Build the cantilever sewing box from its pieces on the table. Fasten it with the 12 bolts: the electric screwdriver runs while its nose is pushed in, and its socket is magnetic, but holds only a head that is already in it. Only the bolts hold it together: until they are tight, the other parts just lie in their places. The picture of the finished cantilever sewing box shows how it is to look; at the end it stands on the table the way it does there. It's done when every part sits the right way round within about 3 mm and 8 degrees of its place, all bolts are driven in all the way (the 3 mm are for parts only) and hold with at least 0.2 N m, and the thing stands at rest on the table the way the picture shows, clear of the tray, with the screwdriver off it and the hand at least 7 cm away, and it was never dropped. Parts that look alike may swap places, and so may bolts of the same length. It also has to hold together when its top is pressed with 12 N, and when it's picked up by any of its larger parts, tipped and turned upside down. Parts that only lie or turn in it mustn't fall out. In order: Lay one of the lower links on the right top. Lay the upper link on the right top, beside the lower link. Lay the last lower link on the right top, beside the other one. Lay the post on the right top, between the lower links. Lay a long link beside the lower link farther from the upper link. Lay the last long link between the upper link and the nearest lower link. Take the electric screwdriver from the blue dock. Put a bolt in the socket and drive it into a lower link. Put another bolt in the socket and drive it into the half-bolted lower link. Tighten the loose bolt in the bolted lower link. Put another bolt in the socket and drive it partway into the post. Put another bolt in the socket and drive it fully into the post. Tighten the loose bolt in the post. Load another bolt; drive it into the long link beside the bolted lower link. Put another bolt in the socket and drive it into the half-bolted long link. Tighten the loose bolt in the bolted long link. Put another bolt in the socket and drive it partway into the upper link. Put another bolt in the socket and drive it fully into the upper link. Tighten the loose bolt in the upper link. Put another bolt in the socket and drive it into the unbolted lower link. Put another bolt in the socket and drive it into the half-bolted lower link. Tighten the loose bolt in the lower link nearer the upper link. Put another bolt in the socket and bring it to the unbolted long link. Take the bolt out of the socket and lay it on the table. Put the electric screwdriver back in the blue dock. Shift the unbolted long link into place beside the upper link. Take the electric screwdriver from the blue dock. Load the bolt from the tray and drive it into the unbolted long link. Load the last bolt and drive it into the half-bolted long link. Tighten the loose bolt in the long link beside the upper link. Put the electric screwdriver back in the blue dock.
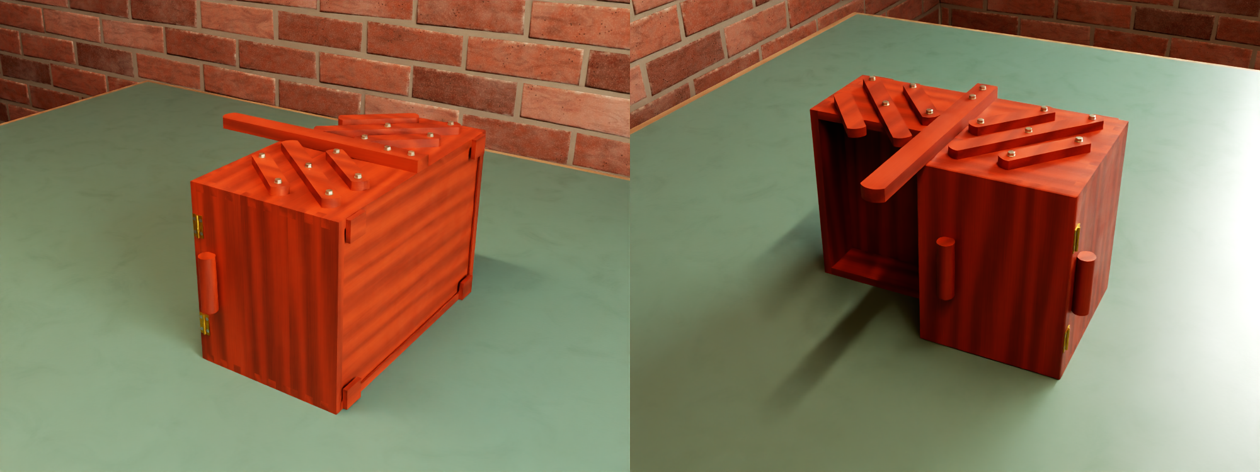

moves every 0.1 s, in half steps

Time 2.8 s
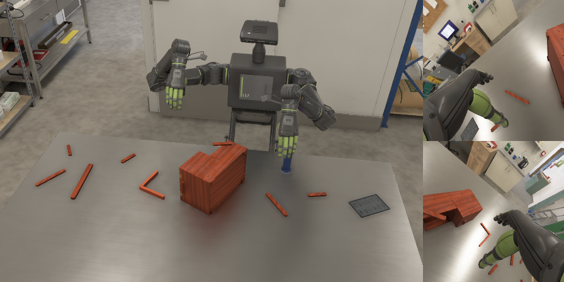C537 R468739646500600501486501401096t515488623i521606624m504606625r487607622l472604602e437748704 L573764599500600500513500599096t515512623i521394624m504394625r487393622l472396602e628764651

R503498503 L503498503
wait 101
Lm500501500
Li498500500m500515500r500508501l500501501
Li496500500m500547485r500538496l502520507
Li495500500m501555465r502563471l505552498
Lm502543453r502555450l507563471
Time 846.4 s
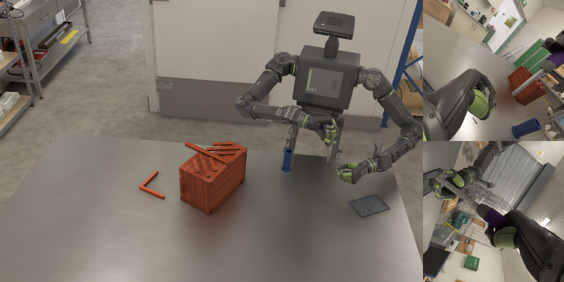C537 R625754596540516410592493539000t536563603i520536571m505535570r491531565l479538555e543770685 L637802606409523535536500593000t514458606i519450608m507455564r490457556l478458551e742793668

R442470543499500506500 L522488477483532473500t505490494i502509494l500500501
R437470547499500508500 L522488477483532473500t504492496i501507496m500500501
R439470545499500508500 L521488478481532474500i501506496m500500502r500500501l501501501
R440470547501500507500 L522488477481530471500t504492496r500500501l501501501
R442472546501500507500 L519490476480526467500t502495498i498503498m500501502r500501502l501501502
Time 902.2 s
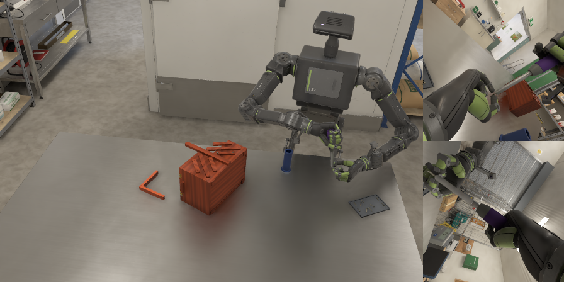C537 R631760593540514409592491539000t536563603i520536570m505535570r491531565l479538554e547774684 L633801610402503520520494598001t518465606i519441608m506457574r490459565l479461559e740800677

L508498501r500501501
R500496503m501509489 L514498499
R500484503500502503500 L522500498r500501501
R500468503501506507500 L524506498
R499444506499510511500m500509489 L526508494496506495500
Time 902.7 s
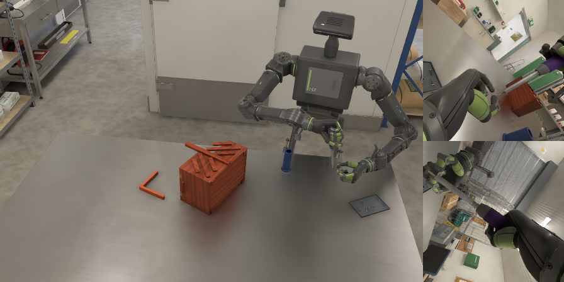C537 R631757593538514408593493537000t536563603i520536570m506535570r491531565l479537555e546770683 L638802609402503520520494598001t518465606i519441608m506457574r490460566l479461559e741801680

R501426507498512517500r499511487 L528510487490514488500
R501410507498514523500l501501500 L529506481486522483500
R495400507499518524500 L527506480485526479500
R465416505500518518500 L526504478485528476500
R429446505500516513500 L523504481484528474500
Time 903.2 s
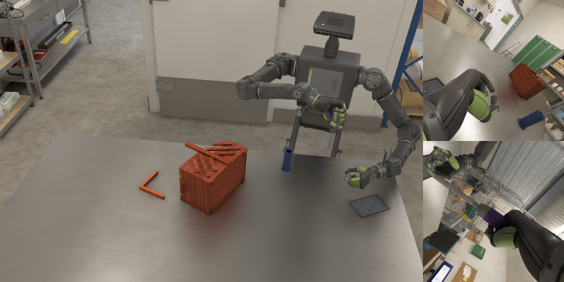C537 R626734593520518404597512522000t536563603i520536570m506535570r491531565l479538554e541743681 L647806604411524540541501591001t518465606i519441608m506457574r490460566l479461559e740798672

R405476501501512507500 L519502482484526477500
R395488499500510503500 L520504481484526477500
R394498497500510500500 L523504481482526476500
R398498499502510499500 L522506482482526476500
R399498500502510499500 L522506482481524477500
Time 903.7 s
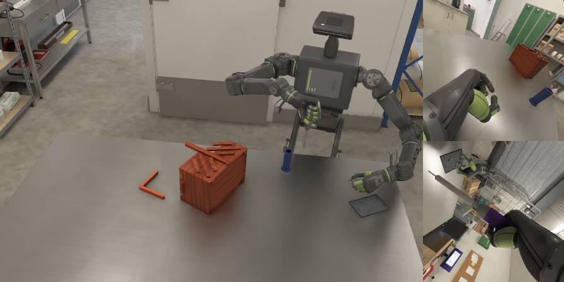C537 R598732593510518402598514512000t536563603i520536570m506535570r491531565l479538554e530744691 L653809599431549553563504578001t518465606i519441608m506457574r490460566l479461559e737791660

R398498499500510500500m499509489 L522504482481524477500
R398500499501510502500 L520504483478524477500
R394500497501510502500 L517506483475522476500e486470465
R394498497500510500500 L518508485475520476500
R395498499500510500500 L520508483474518478500
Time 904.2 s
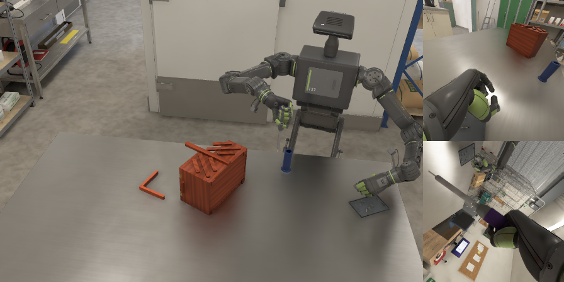C537 R569733592501518402599514503000t536563603i520536570m505535570r491531565l479538554e523748701 L660812594455573552578503562001t518465606i519441608m506457574r490460566l479461559e734784651

R398500499503510500500r500512487 L518510485472518479500
R398498496502512499500m500509489 L518510485472516479500
R398498496500512500500 L518510485471514480500
R397500497501510502500 L518510488469514481500
R397498497501510502500 L518510488468514480500
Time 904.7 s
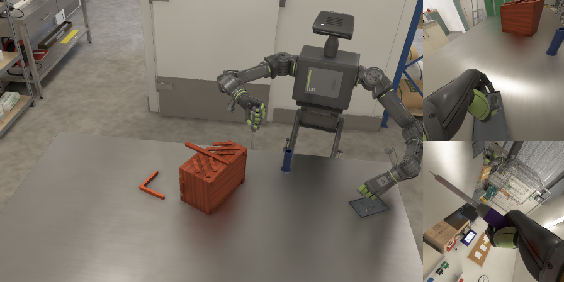C537 R540734590492518402599514494000t536563603i520536570m505535570r492531565l479538554e520749706 L665817589477591534587503550001t518465606i519441608m506457574r490460566l479461559e734780648

R399498498500510500500r499511487 L518510488468514480500
R398498496500510500500 L518514488469514481500
R398498496502510499500 L518520488469514481500
R415502498503510500500 L514530491477510485500
R435504499501508502500r498511487 L509536495488506492500
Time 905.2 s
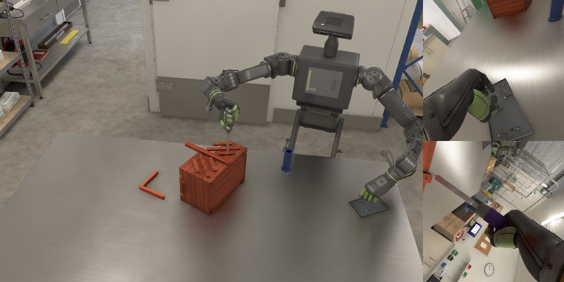C537 R514734589484518403598514486000t536563603i520536570m505535569r491531565l479538554e521747703 L670823584495599512592500539001t518465606i519441608m506457574r490460566l479461559e736779649

R463506499i501509488 L506532501495504497500
R488508502500502500500 L503524503
R500504503 L501512502
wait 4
Rm501509489
hold
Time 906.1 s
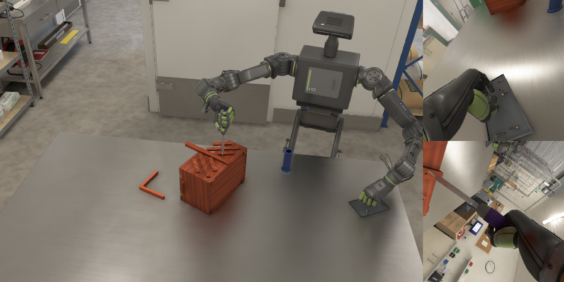C537 R510736589482518403598514485000t535563603i520536570m506535570r491531565l479538554e522747702 L671828584496599510593500538001t518465606i519441608m506457574r490460566l479461559e735781649

Rr499512488
hold
hold
Ri502508488m500509489l501499500
hold
hold
hold
hold
Rm499509489l501500500
hold
Rl501501500
hold
hold
hold
Ri501508487r499511487
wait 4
Rm500509489
hold
hold
hold
R502498499
R501502494
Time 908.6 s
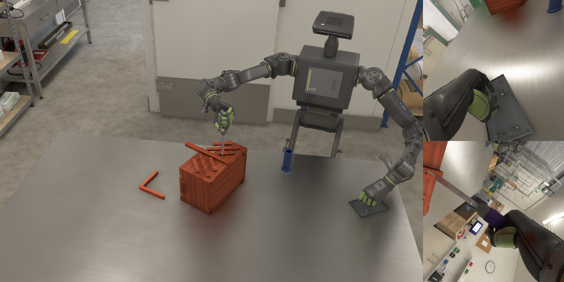C537 R510737588482518403598514485000t536563603i520536570m505535570r491531565l479538554e522747702 L671828584496599510593500538001t518465606i519441608m506457574r490460566l479461559e735781649

R499502493
R499502493
R501500494
R500500497
R500498500m501509489l500501501
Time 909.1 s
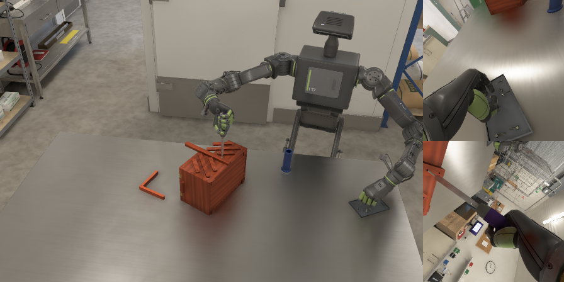C537 R510738586482518403598514485000t536563603i520536570m505535570r491531565l479538554e524746700 L671828584496599510593500538001t518465606i519441608m506457574r490460566l479461559e735781649

R501498502
R503498503
R503500503
Rl501500500
hold
R503500503m500509489
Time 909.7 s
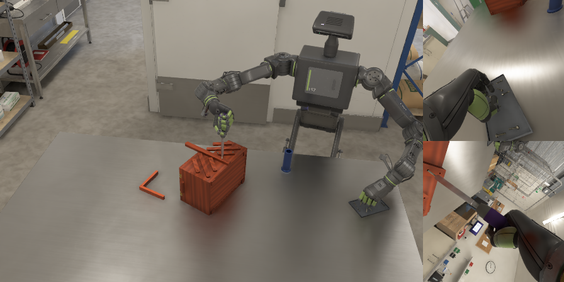C537 R510738586482518403598514485000t536563603i520536570m506535570r491531565l479539555e524746699 L671828584496599510593500538001t518465606i519441608m506457574r490460566l479461559e735781650

hold
R501500504
R500500503
Rm499509490l501499499
R503496503
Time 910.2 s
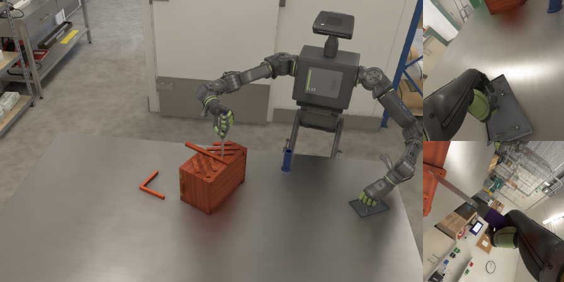C537 R510739586482518403598514485000t536563603i520536570m505535570r491531565l479538555e524747699 L671828584496599510593500538001t518465606i519441608m506457574r490460566l479461559e735781650

hold
hold
hold
hold
hold
hold
Rm500509489
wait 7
Rl501500500
hold
hold
hold
hold
hold
hold
Rm501509490
Rl501501500
Rr498512488
hold
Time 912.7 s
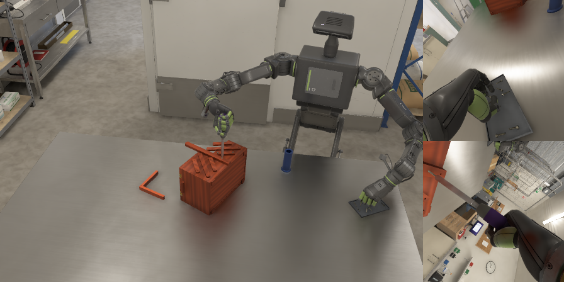C537 R510739586482518403598514485000t536563603i520536570m506535570r491531565l479538554e524747700 L671828584496599510593500538001t518465606i519441608m506457574r490460566l479461559e735781649

hold
R501494502m500509489
hold
R503492503
Rr499511488l501500500
R501496504
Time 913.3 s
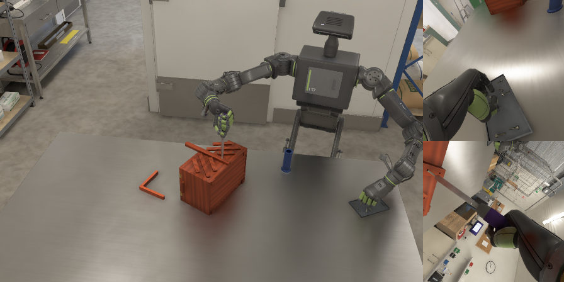C537 R510738586482518403598514485000t536563603i520536570m506535570r491532565l479538555e524746699 L671828584496599510593500538001t518465606i519441608m506457574r490460566l479461559e735781649

R501500504m499509489
hold
R501500502
hold
R503500503i502508488
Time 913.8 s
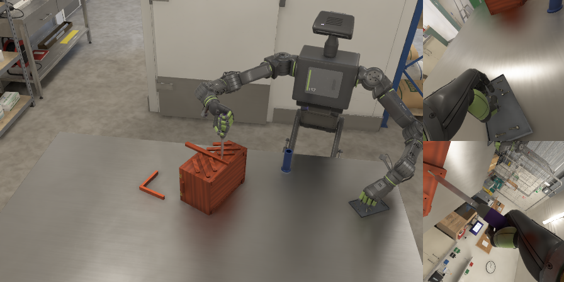C537 R510739586482518403598514485000t536563603i520536570m505535570r491532565l479538555e524747699 L671828584496599510593500538001t518465606i519441608m506457574r490460566l479461559e735781649

R503500503
R503496503l501499500
Rm500509489
hold
hold
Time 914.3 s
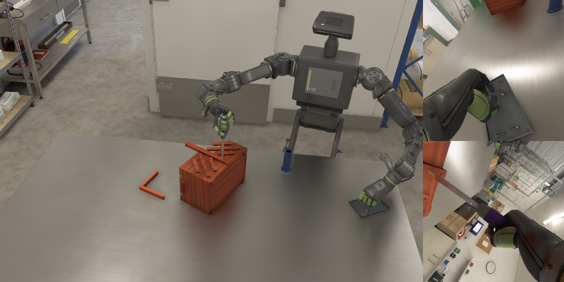C537 R510739586482518403598514485000t536563603i520536570m505535570r491532565l479538555e524747699 L671828584496599510593500538001t518465606i519441608m506457574r490460566l479461559e735781649

R501496504
Rl501500500
Ri501508488
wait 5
Rr500511487
Rm501509489
hold
Rl500501500
hold
Rm500509489r499511488
Rl501500500
hold
hold
Rr498511488
Rm499509489
hold
hold
hold
hold
R503492503l501499500
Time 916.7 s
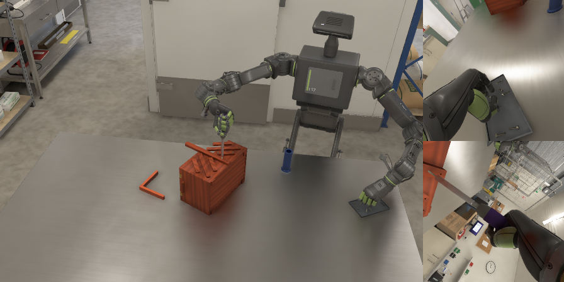C537 R510739586482518403598514485000t536563603i520536570m505535570r491531565l479538555e524747700 L671828584496599510593500538001t518465606i519441608m506457574r490460566l479461559e735781649

hold
R501492502
R501496502m500509489
hold
R503498503
R501498504
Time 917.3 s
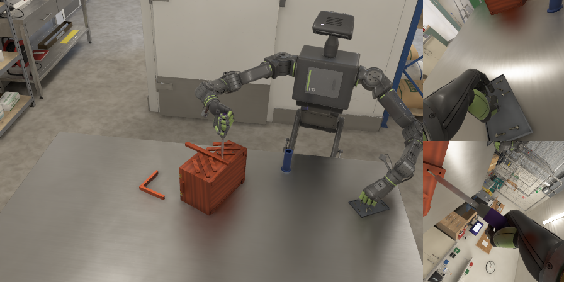C537 R510739586482518403598514485000t536563603i520536570m505535569r491531565l479538555e524746699 L671828584496599510593500538001t518465606i519441608m506457574r490460566l479461559e735781649

R501500504
Rr499511487
R503500503
R503500503
R503502503
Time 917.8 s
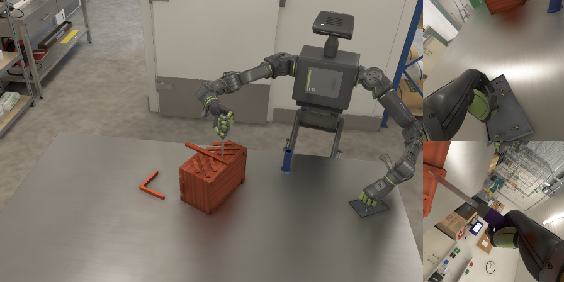C537 R510739586482518403598514485000t536563603i520536570m505535569r491531565l479538555e524747700 L671828584496599510593500538001t518465606i519441608m506457574r490460566l479461559e735781649

R500502503
R500502503l500500499
R503504503
hold
R501500504m501509489
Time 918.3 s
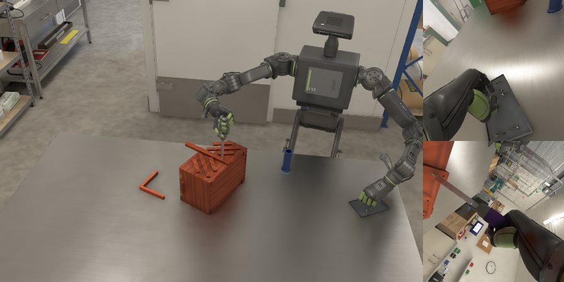C537 R510741586482518403598514485000t536563603i520536570m505535569r491531565l479538554e524748700 L671828584496599510593500538001t518465606i519441608m506457574r490460566l479461559e735781649

R501498504
R501500502l500501500
hold
R503498503
Rm500509489r500512488
Rl501500501
hold
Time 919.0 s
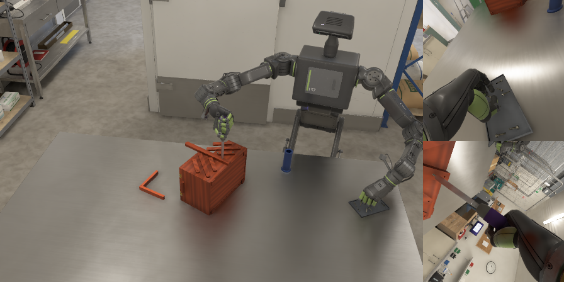C537 R510742586482518403598514485000t536563603i520536570m506535569r492532565l479538555e524748700 L671828584496599510593500538001t518465606i519441608m506457574r490460566l479461559e735781649

Rl501499501
Rl501499500
Rm499509489r499511488
hold
R500502503r498511488
R501506502
R501508502
R501510502
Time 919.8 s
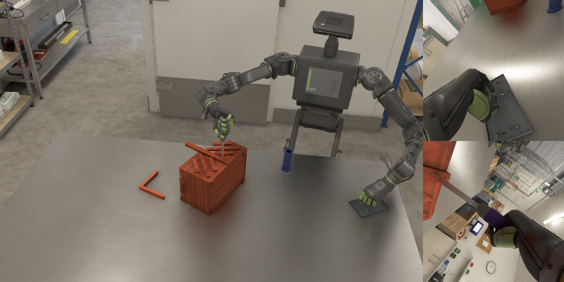C537 R510742586482518403598514485000t536563603i520536570m505535569r491532565l479538555e524749700 L671828584496599510593500538001t518465606i519441608m506457574r490460566l479461559e735781649

R500512500
hold
hold
R500510500500500500500m500509490l501501499
hold
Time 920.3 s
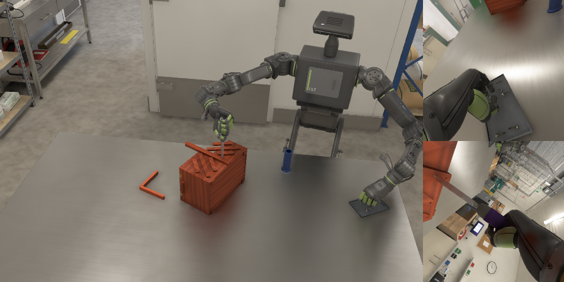C537 R510743586482519403598514485000t536563603i520536570m505535570r491532565l479538554e524749699 L671828584496599510593500538001t518465606i519441608m506457574r490460566l479461559e735781649

hold
R501510502
Rm501509489
hold
R500510503l501500500
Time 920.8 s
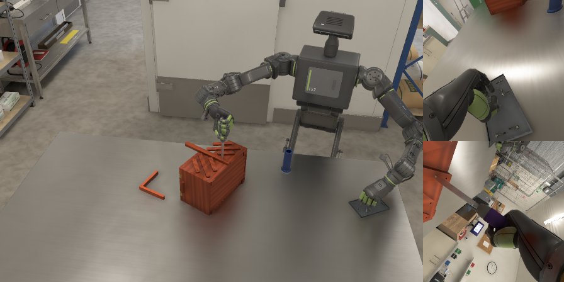C537 R510743586482519403598514485000t536563603i520536570m506535570r491532565l479538554e524749699 L671828584496599510593500538001t518465606i519441608m506457574r490460566l479461559e735781649

hold
Rr500511488
R501512502
hold
hold
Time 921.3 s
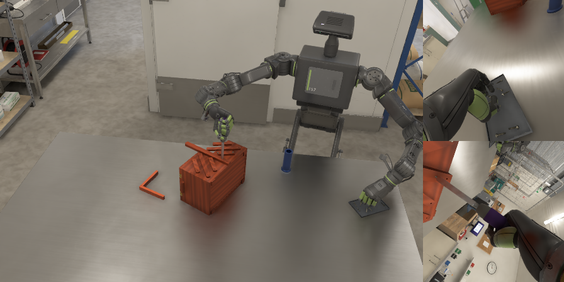C537 R510744586482519403598514485000t536563603i520536570m506535570r491532565l479538554e524749699 L671828584496599510593500538001t518465606i519441608m506457574r490460566l479461559e735781649

hold
hold
Rm500509489
hold
Rr499511487
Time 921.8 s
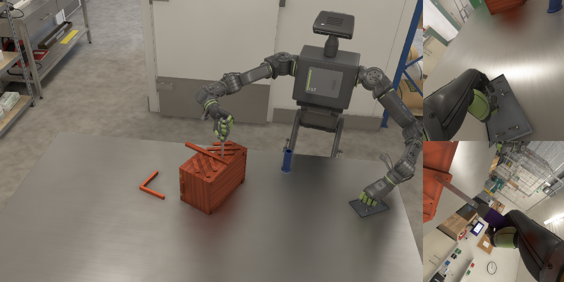C537 R510744586482519403598514485000t536563603i520536570m506535570r491532565l479538554e524749699 L671828584496599510593500538001t518465606i519441608m506457574r490460566l479461559e735781649

R500512500
hold
hold
R500510503l501499501
hold
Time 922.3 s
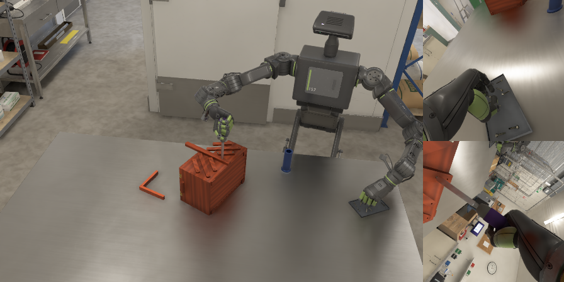C537 R510744586482519403598514485000t536563603i520536570m506535569r491531565l479538555e524749699 L671828584496599510593500538001t518465606i519441608m506457574r490460566l479461559e735781649

hold
R501510502
Rl501500500
Rm499509489
Ri502508488
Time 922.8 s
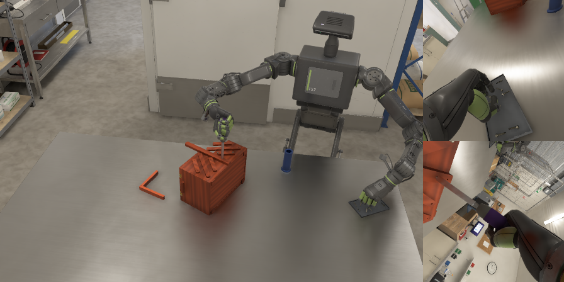C537 R510744586482519403598514485000t536563603i520536570m505535569r491531565l479538555e524749699 L671828584496599510593500538001t518465606i519441608m506457574r490460566l479461559e735781649

Rr498511488
hold
Rl501501500
R500506503m500509489
R500504503
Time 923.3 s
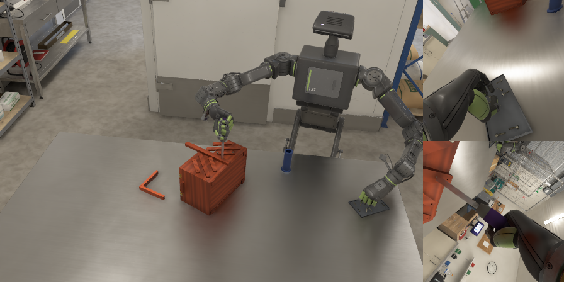C537 R510744586482519403598514485000t536563603i520536570m505535570r490531565l479538555e524749699 L671828584496599510593500538001t518465606i519441608m506457574r490460566l479461559e735781649

R500502503r499511488
R500498503497500500500
R501494504m501509489
R501490504
R503480503498500501500
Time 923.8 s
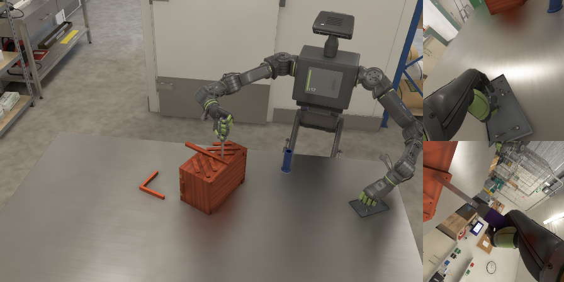C537 R510743586482518403598514485000t536563603i520536570m506535570r491532565l479538555e524749700 L671828584496599510593500538001t518465606i519441608m506457574r490460566l479461559e735781649

R503466503r499511487
R501454504498500501500
R503450503
R503456503l500500499
R503466503
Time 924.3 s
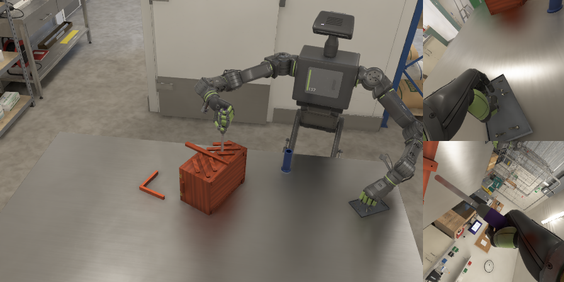C537 R510733586482516403598514484000t536563603i520536570m506535569r491531565l479538555e524743698 L671828584496599510593500538001t518465606i519441608m506457574r490460566l479461559e735781650

R503480503
Ri501508488m499509489
Rl501500500
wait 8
Rm500509489l501500501
Rr500512488
hold
hold
hold
hold
Rr499511487
hold
hold
Rr498511487
hold
Rm501509489
hold
hold
Rl501499500
hold
Rm500509489
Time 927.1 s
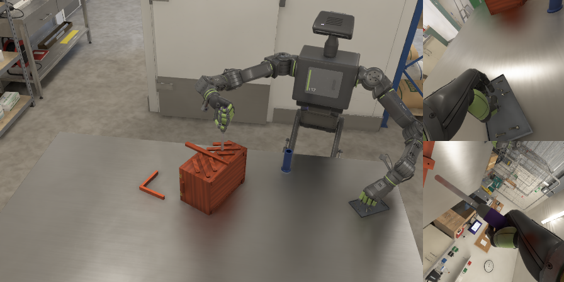C537 R510731586482516403598514484000t536563603i520536570m505535569r491531565l479538555e525742698 L671828584496599510593500538001t518465606i519441608m506457574r490460566l479461559e735781650

hold
hold
Rl501500500
Rm499509489
Rl500501500
Rr499511487
hold
hold
hold
hold
Ri501508487
hold
Rm500509489
hold
hold
hold
Rr500511488
hold
Rl501499500
Rm501509489
hold
hold
hold
Rr499511488
hold
Rm500509490l500501500
hold
Ri502508488
Rm499509489r498511487
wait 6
Rl501499500
Rm500509489
hold
Ri501508488
hold
Rr499511488
hold
hold
Rl500501500
hold
L506498498
L514496491500498500500
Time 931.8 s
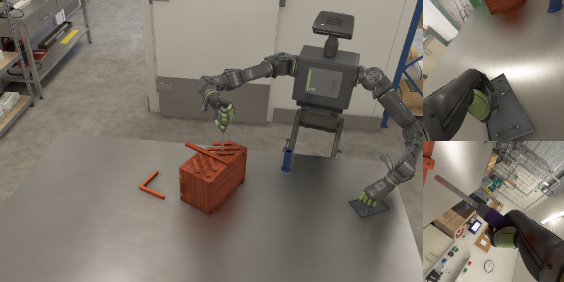C537 R510731586482516403598514484000t536563603i520536570m505535570r491532565l479538554e525742698 L671828584496599510593500538001t518465606i519441608m506457574r490460566l479461559e735781649

L523496484500496500500
L532496476500494500500
L534498472500494500500
Rm501509489r500511487l501499500 L532498473498494501500
L527498480
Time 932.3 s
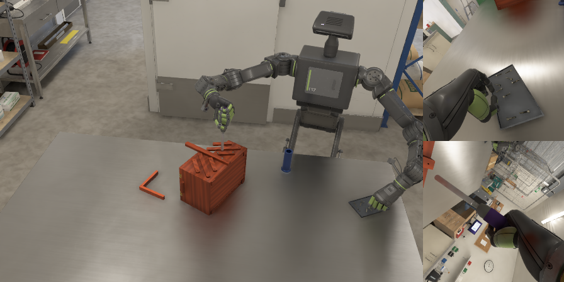C537 R510731586482516403598514484000t536563603i520536570m506535570r491532565l479538555e525742698 L679828576495599510591501542001t518465606i519441608m506457574r490460566l479461559e734780648

L520496486499498498500
Rm500509489 L511496494
hold
hold
Rr499511488
hold
Rl500501500
hold
hold
Rm499509489r498511487
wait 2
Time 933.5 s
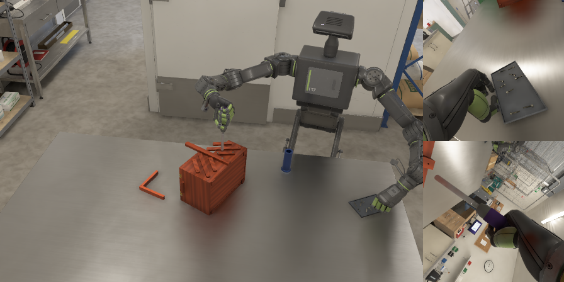C537 R510731586482516403598514484000t536563603i520536570m506535570r491532565l479538554e525742698 L681828575496599510590500543001t518465606i519441608m506457574r490460566l479461559e734779647

hold
hold
Rm500509489
Rl501499500
hold
hold
hold
Rr499511488
hold
hold
hold
hold
Rl500501500
Rm501509489
hold
hold
Rm500509489r500511488
hold
hold
hold
Rl501499500
Rr499511487
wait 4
Rm499509489
Rr498511488
Rl500501500
hold
hold
Rm500509489
hold
hold
hold
L497498500503500503500
Rr499511487l501499500 L489500493511500507500
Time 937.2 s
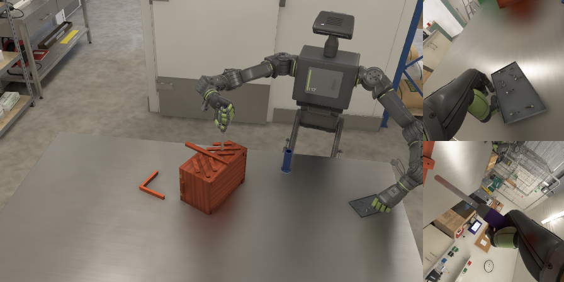C537 R510731586482516403598514484000t536563603i520536570m505535570r491532565l479538554e525742698 L681828575494599512590500543001t518465606i519441608m506457574r490460566l479461559e733779647

L483500488519500508500
L479498487523502509500
L480498488520502509500
L488498495511502507500
hold
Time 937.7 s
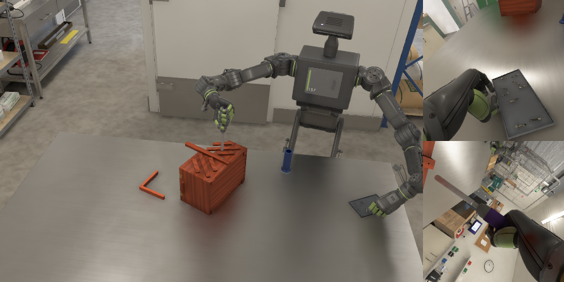C537 R510731586482517403598514484000t536563603i520536570m505535569r491531565l479537554e525742698 L676828572487595527591500542001t518465606i519441608m506457574r490460566l479461559e721777639

Rm501509489
hold
hold
Rm500509489r500511488l500501500
hold
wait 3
